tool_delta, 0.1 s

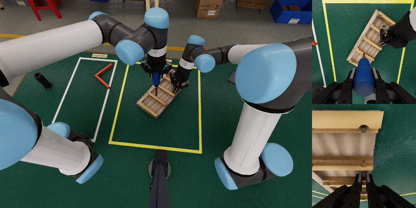R 114 803 527, -26 90 -34, 79 0 -61, 8. L 2 612 477, 0 100 1, 99 0 -10, 35. Camera 845, 0 88 47, 100 0 0

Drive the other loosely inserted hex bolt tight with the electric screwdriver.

R502501506500500500501 L480529498500499500485
